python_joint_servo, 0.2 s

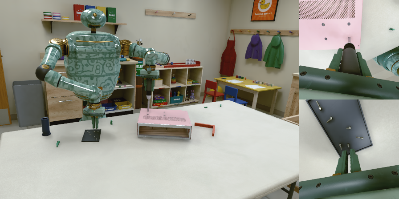R joints 74 25 -101 89 -135 83 78, 449 -107 34, 0 0 -100, -52 -85 0, 8. L joints 79 46 -69 102 123 -124 52, 485 232 246, 1 0 -100, -71 -71 0, 33. Torso joints 347. Base. Camera 1681 -419 600, -84 46 -30, 47 88 4
right.servo_j([1.294, 0.443, -1.762, 1.560, -2.359, 1.454, 1.355])
right.gripper.move(0.008)
left.servo_j([1.384, 0.795, -1.207, 1.788, 2.151, -2.172, 0.910])
left.gripper.move(0.033)
torso.move(0.347)
base.move(0.000, 0.000, 0.000)

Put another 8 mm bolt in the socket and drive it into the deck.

right.gripper.move(0.009)
left.servo_j([1.377, 0.795, -1.206, 1.791, 2.142, -2.166, 0.907])
left.gripper.move(0.000)
